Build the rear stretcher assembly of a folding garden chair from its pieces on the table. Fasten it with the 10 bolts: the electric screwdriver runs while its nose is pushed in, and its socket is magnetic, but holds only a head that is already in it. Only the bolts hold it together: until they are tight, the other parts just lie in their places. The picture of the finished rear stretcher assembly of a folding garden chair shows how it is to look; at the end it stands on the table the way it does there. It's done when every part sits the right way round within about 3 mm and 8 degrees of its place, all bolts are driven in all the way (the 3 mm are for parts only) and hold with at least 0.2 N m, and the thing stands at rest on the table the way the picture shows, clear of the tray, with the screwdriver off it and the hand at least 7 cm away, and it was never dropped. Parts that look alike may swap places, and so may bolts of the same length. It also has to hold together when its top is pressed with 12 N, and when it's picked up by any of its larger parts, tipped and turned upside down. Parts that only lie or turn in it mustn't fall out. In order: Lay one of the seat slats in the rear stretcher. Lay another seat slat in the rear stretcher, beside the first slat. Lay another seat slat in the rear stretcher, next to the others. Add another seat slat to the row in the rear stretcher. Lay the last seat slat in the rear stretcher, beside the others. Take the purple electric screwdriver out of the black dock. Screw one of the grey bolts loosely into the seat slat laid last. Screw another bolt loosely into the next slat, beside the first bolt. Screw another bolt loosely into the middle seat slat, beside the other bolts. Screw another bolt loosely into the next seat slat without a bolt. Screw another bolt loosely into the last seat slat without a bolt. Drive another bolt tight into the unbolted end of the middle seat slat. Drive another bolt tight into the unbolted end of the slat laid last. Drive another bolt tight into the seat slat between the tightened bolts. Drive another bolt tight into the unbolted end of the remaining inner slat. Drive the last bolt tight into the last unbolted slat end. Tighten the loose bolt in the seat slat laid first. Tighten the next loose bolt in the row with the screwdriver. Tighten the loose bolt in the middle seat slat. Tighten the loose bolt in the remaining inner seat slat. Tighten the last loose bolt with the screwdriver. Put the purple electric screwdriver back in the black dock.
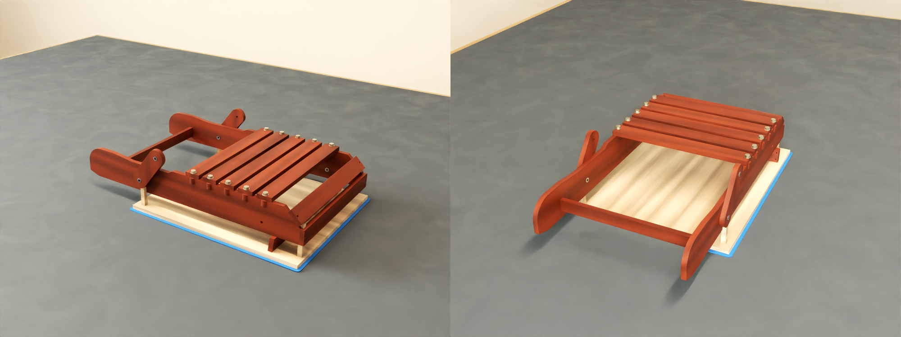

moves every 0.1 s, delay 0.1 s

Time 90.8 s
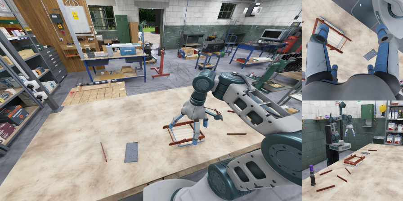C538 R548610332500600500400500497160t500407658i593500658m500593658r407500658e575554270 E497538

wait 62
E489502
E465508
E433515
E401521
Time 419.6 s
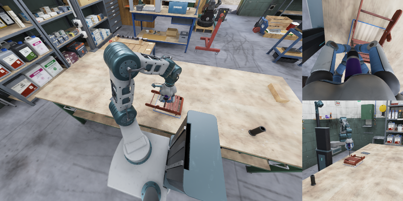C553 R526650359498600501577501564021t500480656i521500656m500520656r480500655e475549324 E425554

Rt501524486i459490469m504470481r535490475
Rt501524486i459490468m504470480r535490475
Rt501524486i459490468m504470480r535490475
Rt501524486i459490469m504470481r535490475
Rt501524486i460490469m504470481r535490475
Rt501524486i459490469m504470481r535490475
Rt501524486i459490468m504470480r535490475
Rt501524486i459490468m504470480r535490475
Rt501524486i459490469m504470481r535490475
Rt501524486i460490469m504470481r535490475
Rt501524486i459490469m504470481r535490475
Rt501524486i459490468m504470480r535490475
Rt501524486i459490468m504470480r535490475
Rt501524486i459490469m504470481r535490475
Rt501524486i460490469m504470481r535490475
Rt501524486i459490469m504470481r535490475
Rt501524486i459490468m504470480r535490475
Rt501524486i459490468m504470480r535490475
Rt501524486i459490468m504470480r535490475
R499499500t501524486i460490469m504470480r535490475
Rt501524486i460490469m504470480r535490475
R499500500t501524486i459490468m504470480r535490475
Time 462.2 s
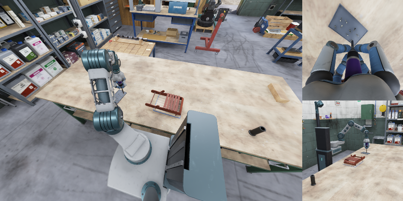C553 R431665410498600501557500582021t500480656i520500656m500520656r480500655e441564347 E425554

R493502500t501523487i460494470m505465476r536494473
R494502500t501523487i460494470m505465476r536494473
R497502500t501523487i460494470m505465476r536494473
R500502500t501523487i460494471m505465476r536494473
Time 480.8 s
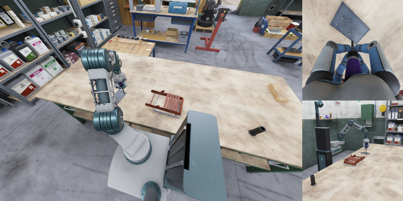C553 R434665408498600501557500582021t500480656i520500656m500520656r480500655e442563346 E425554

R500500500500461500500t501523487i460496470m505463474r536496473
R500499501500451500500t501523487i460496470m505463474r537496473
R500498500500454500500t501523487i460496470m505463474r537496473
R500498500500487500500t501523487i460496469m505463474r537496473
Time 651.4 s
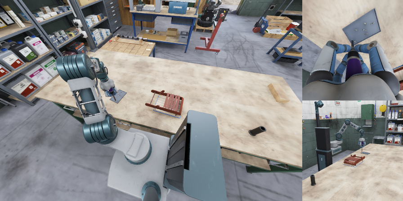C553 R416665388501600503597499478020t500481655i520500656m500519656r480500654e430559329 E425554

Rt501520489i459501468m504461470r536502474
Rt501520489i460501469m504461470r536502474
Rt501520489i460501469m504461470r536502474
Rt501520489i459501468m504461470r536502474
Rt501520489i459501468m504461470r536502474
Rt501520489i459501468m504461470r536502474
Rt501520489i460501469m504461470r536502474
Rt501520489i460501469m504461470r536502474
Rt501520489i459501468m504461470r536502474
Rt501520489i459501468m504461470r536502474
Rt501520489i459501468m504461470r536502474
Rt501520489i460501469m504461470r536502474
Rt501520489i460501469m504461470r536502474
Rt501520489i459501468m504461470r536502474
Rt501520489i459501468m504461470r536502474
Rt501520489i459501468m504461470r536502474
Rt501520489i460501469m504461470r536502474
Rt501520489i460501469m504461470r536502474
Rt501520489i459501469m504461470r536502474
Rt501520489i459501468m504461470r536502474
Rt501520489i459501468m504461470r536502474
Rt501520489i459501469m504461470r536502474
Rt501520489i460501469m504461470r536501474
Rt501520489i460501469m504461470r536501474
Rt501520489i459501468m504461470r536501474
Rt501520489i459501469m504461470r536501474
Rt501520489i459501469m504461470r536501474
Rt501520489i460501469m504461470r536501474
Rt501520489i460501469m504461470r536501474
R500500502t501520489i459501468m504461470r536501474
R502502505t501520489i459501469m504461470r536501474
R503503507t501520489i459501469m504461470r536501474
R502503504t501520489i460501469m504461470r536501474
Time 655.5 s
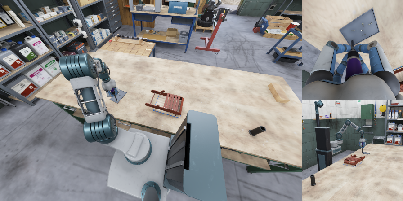C553 R418667390501600503597499478020t500481655i520500656m500519656r480500654e431560331 E425554

R503496499t501520489i459501469m504461470r536501474
R502496499t501520489i460501469m504461470r536501474
R502496498t501520489i460501469m504461470r536501474
R503497498t501520489i459501469m504461470r536501474
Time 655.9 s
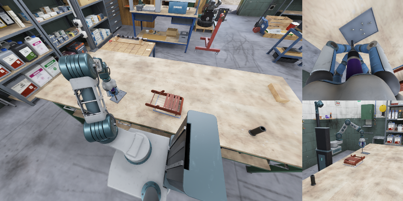C553 R419666390501600503597500478020t500481655i520500656m500519656r480500654e432559330 E425554

R503497498t501520489i459501469m504461470r536501474
R503497498t501520489i460501469m504461470r536501474
R503497498t501520489i460501469m504461470r536501474
R503498498t501520489i460501469m504461470r536501474
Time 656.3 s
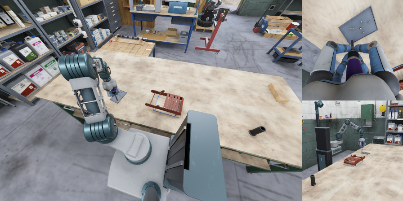C553 R421665389501600503597500478020t500481655i520500656m500519656r480500654e432559329 E425554

R503499499t501520489i459501469m504461470r536501474
R503500499t501520489i459501469m504461470r536501474
Rt501520489i459501469m504461470r536501474
R501500499t501520489i460501469m504461470r536501474
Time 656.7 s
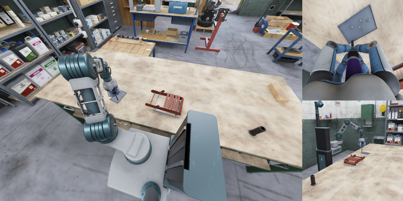C553 R422665388501600503597499478020t500481655i520500656m500519656r480500654e433558329 E425554

Rt501520489i460501469m504461470r536501474
R500498499t501520489i460501469m504461470r536501474
R500497499t501520489m504461470r536501474
R501496499t501520489m504461470r536501474
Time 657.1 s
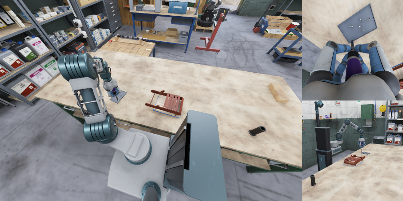C553 R422665388501600503597499478020t500481655i520500656m500519656r480500654e433558328 E425554

R502496498t501520489m504461470r536501474
R504496497t501520489m504461470r536501474
R505497496t501520489m504461470r536501474
R506497496t501520489m504461470r536501474
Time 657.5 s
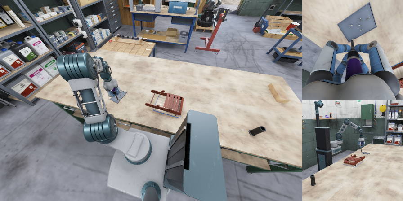C553 R423663387501600503597499478020t500480655i520500656m500519655r480500655e433557327 E425554

R505498497t501521488m504463471r536501474
Rt501522488m504464472r536501474
Rt501522488m504464472r536501474
Rt501523487m504464472r536501474
Rt501523487m504464472r536501474
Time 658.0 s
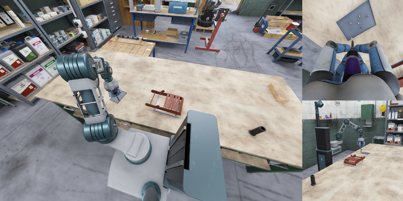C553 R425663386501600503597499478020t500479656i520500656m500518655r480500655e434557326 E425554

Rt501523487m504464472
Rt501523487m504464472
Rt501523487m504464473
Rt501523487m504464473
Rt501523487m504464473
Rt501523487m504465473
Rt501523487m504465473
Rt501523487m504465473
Rt501523487m504465473
Rt501523487i460499469m504465474
Rt501523487i460499469m504465474
Rt501523487i460499469m504465474
Rt501523487i460499470m504465474
Rt501523487i460499470m504465474
Rt501524486i460499469m504465474r536499474
Rt501524487i460499470m504465475r536499474
Rt501524487i460499470m504465475r536499474
Rt501524487i460499470m504465475r536499474
Rt501524487i460499470m504465475r536499474
Rt501524486i460499470m504466475r536499474
Rt501524486i460498470m504466475r536499474
Rt501524486i460498470m504466475r536499474
Rt501524486i460498470m504466475r536499474
Rt501524486i460498469m504466475r536499474
Rt501524486i460498470m504466476r536499474
Rt501524486i460498470m504466476r536498474
Rt501524486i460498470m504466476r536498474
Rt501524486i460498470m504466476r536498474
Rt501524486i460498470m504466476r536498474
Rt501525486i460498470m504466476r536498474
Rt501525486i460498470m504466476r536498474
Rt501525486i460498470m504467476r536498474
Rt501525485i460498469m504467476r536498473
Rt501525485i460497469m504467476r536498473
Rt501525485i460497469m504467476r536498473
Ri460497470m504467477r536498474
Ri460497470m504467477r536498474
Rt501525485i460497470m504467477r536498474
Rt501525485i460497470m504467477r536498474
Rt501525485i460497470m504467477r536497474
Rt501525485i460497470m504467477r536497474
Rt501525485i460497470m504467477r536497474
R500500501t501525485i460497470m504467478r536497474
R499502502499500501500t501525485i460497470m504467478r536497474
R498503503499500502500t501525485i460497470m504467478r536497474
R497501504t501525485i460497470m504467478r536497474
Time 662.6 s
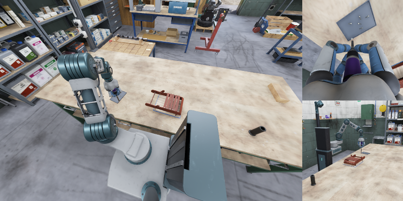C553 R424664387501600502597500478020t500479656i520500656m500518655r480500655e434557327 E425554

R497500503t501525484i460497469m504467477r536497473
Rt501525484i460497469m504468477r536497473
Rt501525485i460496470m504468478r536497474
Rt501525485i460496470m504468478r536497474
Rt501525485i460496470m504468478r536497474
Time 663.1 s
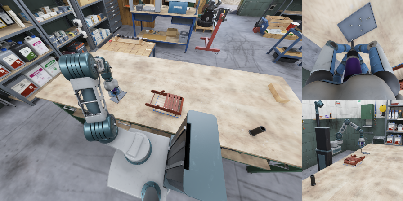C553 R423664388500600502597501478020t500479656i520500656m500518655r480500655e434558328 E425554

Rt501526485i460496470m504468478r536497474
Rt501526485i460496470m504468478r536497474
Rt501525485i460496470m504468478r536497474
Rt501526485i460496470m504468478r536497474
Rt501526484i460496469m504468478r536496473
R500500500t501526484i460496469m504468478r536496473
Rt501526484i460496469m503468478r536496473
R499500499i460496469m503468478r536496473
Rt501526485i460496470m503468479r536496474
R500499500t501526485i460496470m503468479r536496474
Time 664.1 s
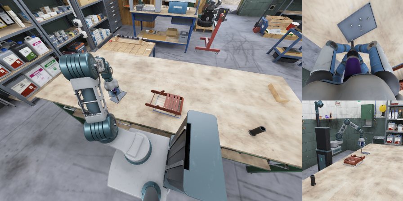C553 R423665387500600502597501478020t500479656i520500656m500518655r480500655e434558328 E425554

Rt501526484i460496469m503468478r536496473
Rt501526484i460496469m503468478r536496473
Rt501526484i460496469m503469478r536496473
Ri460496470m503469479r536496474
Ri460496470m503469479r536496474
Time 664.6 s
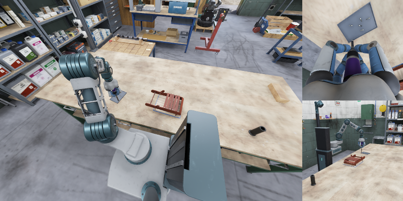C553 R423665388500600502597501478020t500479656i520500656m500518655r480500655e434558328 E425554

Rt501526484i460496469m503469479r536496473
Rt501526484i460495469m503469479r536496473
Rt501526484i460495469m503469479r536496473
Rt501526484i460495469m503469479r536496473
Rt501526484i460495469m503469479r536496473
Rt501526484i460495469m503469479r536496473
Rt501526484i460495469m503469479r536496473
Rt501526484i460495469m503469479r536495473
Rt501526484i460495469m503469479r536495473
Rt501526484i460495469m503469479r536495473
Rt501526484i460495469m503470479r536495473
Rt501526484i460495469m503470480r536495473
Rt501526484i460495469m503470480r536495473
R499498500t501526484i460495469m503470480r536495473
Rt501526484i460495469m503470480r536495473
Rt501526484i460495469m503470480r536495473
Rt501526484i460495469m503470480r536495473
Rt501526484i460495469m503470480r536495473
Rt501526484i460495469m503470480r536495473
Rt501526484i460495469m503470480r536495473
Rt501526484i460495470m503470481r536495474
Rt501526484i460494470m503470481r536495474
R501500499t501526484i460494470m503470481r536495474
Rt501526484i460494470m503470481r536495474
Rt501526484i460494470m503470481r537495474
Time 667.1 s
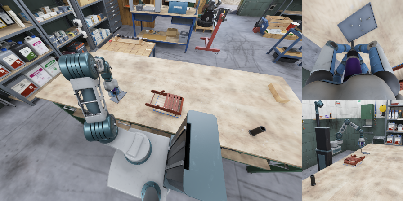C553 R423665387500600502597501478020t500479656i520500656m500518655r480500655e434558328 E425554

Ri460494470m503470481r537495474
Ri460494470m503471481r537495473
Ri460494470m503471481r537494473
Ri460494469m503471481r537494473
Rt501527483i460494469m503471481r537494473
Rt501527483i460494469m503471481r537494473
Rt501526484i460494470m503471482r537494473
Rt501526484i460494469m503471481r537494473
Rt501526484i460494470m503471482r537494473
Ri460494470m503471482r537494473
Ri460494470m503471482r537494473
Ri460494470m503471482r537494473
Ri460494470m503471482r537494473
Ri460494470m503471482r537494473
Ri460494470m503471482r537494473
Ri460494470m503471482r537494473
Rt501527483i460494470m503472482r537494473
Ri460493470m503472482r537494473
Ri460493470m503472482r537494473
Rt501526484i460493470m503472482r537494473
Ri460493470m503472482r537494473
Ri460493470m503472483r537494473
Rt501527483i461493469m503472482r537494472
Ri461493469m503472482r537494472
Ri461493470m503472483r537494473
Rt501526484i461493470m503472483r537494473
Ri461493470m503472483r537493473
Ri461493470m503472483r537493473
Ri461493470m503472483r537493473
Rt501527483i461493470m503472483r537493472
Ri461493470m503472483r537493472
Ri461493470m503472483r537493473
Rt501526484i461493470m503473483r537493473
Ri461493470m503473483r537493472
Ri461493470m503473483r537493472
Rt501527483i461493470m503473483r537493472
Ri461493470m502473483r537493472
Ri461493470m502473483r537493472
Rt501526484i461493470m502473483r537493472
R500499501i461493470m502473483r537493472
Ri461493470m502473483r537493472
Rt500527483i461492470m502473483r537493472
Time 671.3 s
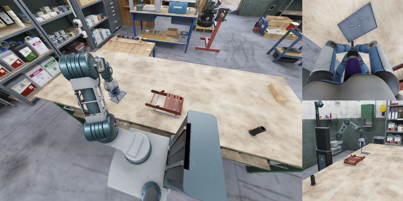C553 R423665388500600502597501478020t500480656i520500656m500518655r480500655e434558328 E425554

Ri461492470m502473483r537493472
Ri461492470m502473483r537493472
Rt500526484i461492470m502473484r537493472
Ri461492470m502473484r537493472
Ri461492470m502473484r537493472
Rt500527483i461492470m502473484r537493472
Ri461492470m502474484r537493472
Ri461492470m502474484r537493472
R500499499i461492470m502474484r537493472
Ri461492470m502474484r537493472
Ri461492470m502474484r537492472
Ri461492470m502474484r537492472
Ri461492470m502474484r537492472
Ri461492470m502474484r537492472
Ri461492470m502474484r537492472
Ri461492470m502474484r537492472
Ri461492471m502474485r537492472
Ri461492471m502474485r537492472
Ri461492471m502474485r537492472
Ri461492470m502474484r537492471
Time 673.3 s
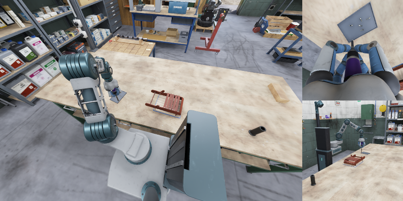C553 R423665387500600502597501478020t500480656i520500656m500519655r480500655e434558328 E425554

Ri461492470m502474484r537492471
Ri461492471m502474485r537492472
Rt500526484i461492471m502474485r537492472
Ri461492471m502474485r537492472
Ri461491471m502474485r537492472
Rt500527483i461491470m502474485r537492472
Ri461491470m502474485r537492472
Ri461491471m502475485r537492472
R500501501t500526484i461491471m502475485r537492472
R500504501500498500500i461491471m502475485r537492472
R501502501499481500500i461491471m502475485r537492472
R501500500499461500500i461491471m502475485r537492472
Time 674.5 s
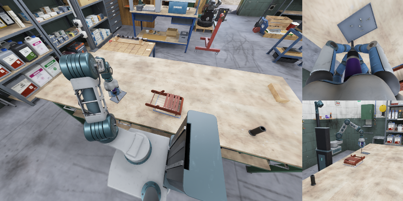C553 R423665388500600502598501482020t500480656i520500656m500519656r480500655e434558329 E425554

R500500500499451500500i461491471m502475485r537492472
R499501500500453500500i461491471m502475485r537492472
R499501500500487500500i461491471m502475485r537492472
R499501499500526500500i461491471m502475485r537492472
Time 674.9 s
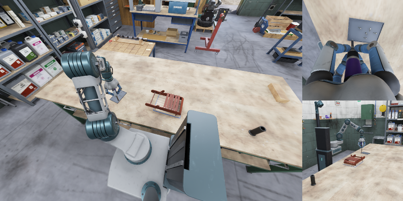C553 R423665388499600501590501543020t500480656i520500656m500519656r480500655e435557330 E425554

R500501499500547500500t500527483i461491470m502475485r537492471
R500501499500549500500i461491470m502475485r537492471
R500501499500533500500t500526484i461491471m502475485r537492472
R500502500500514500500t500525485i461491471m502475485r537492472
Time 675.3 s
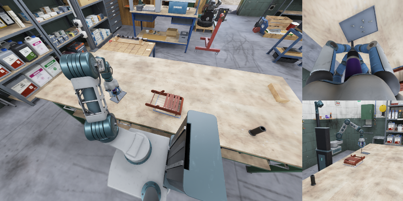C553 R423665388500600501599501483020t500480655i520500656m500519656r480500654e434558329 E425554

R500502500t500526484i461491470m502475485r537491471
Ri461491471m502475486r537491472
Ri461491471m502475486r537491472
Ri461491471m502475485r537491472
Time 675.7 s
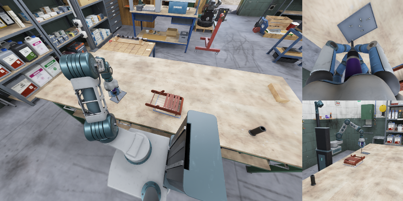C553 R423665388500600502597501477020t500480656i520500656m500519656r480500654e434558329 E425554

Ri461491471m502475485r537491472
Ri461491471m502475486r537491472
Ri461491471m502475486r537491472
R500501500500495500500i461491471m502475486r537491472
R500501500500477500500i461491471m502475486r537491472
R501500501499459500500i461491471m502475486r537491472
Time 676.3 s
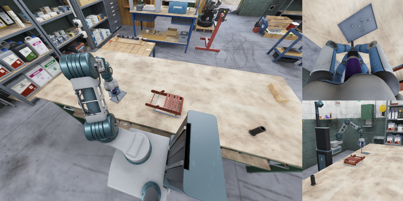C553 R423665388499600502599501484020t500480656i520500656m500519656r480500654e434558329 E425554

R501500501499450500500i461491471m502475486r537491472
R501501501500457500500i461491471m502475486r537491472
R500501499500494500500i461491471m502475486r537491472
R499501499500532500500i461490471m502475486r537491472
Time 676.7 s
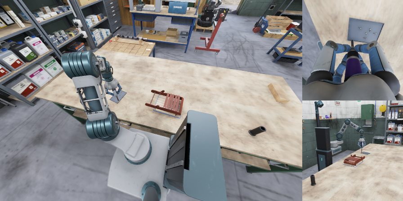C553 R423665388499600501591501542020t500480656i520500656m500519656r480500654e435557330 E425554

R499501499500550500500i461490471m502475486r537491472
R499501499500548500500i461490471m502475486r537491472
R500501499500529500500i461490471m502475486r537491472
Ri461490471m502476486r537491472
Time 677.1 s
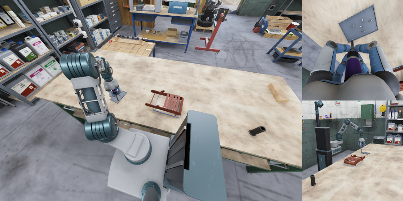C553 R423665388499600501598501481020t500480656i520500656m500519656r480500654e434558329 E425554

R500502500500502500500i461490471m502476486r537491472
Ri461490471m502476486r537491472
Ri461490471m502476486r537491472
Ri461490471m502476486r537491472
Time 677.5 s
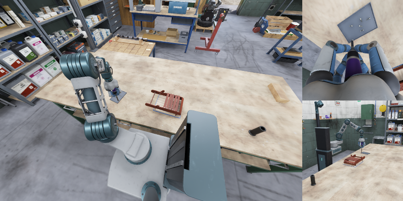C553 R423665388499600502597501478020t500480655i520500656m500519656r480500654e434558329 E425554

Ri461490471m502476486r537491472
Ri461490471m502476486r537491472
Ri461490471m502476486r537491472
Ri461490471m502476486r537491472
R500499499i461490471m502476486r537491472
R500497499i461490471m502476486r537491472
R501496499i461490471m502476486r537491472
R501495500i461490471m502476486r537491472
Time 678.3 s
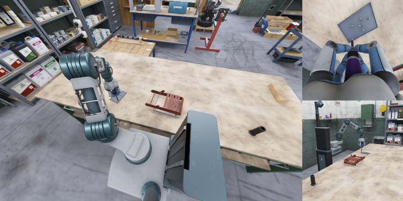C553 R423665387499600501597501478020t500480656i520500656m500519656r480500654e434558329 E425554

R502496499i461490471m502476486r537491472
R503497498i461490471m502476486r537491472
R504497497i461490471m502476486r537491472
R504497497i461490471m502476486r537490472
